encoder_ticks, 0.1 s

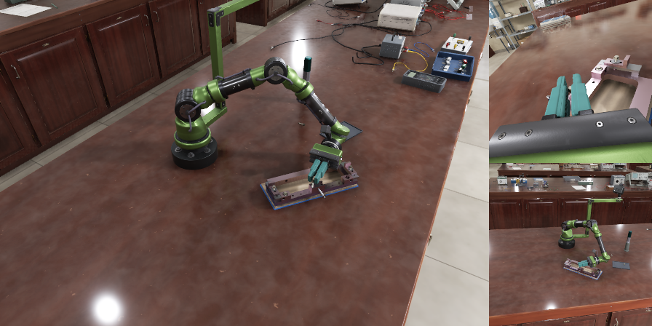R joints -36 64 -13 76 -91 114 -76, 458 30 836, 2 -98 -18, -100 -2 -3, 11. Camera 727 -774 1572, -42 65 -63, 85 53 -2
1637,2776,1905,2907,1008,3343,1186,11

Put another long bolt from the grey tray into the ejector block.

1637,2779,1906,2906,1009,3342,1187,0
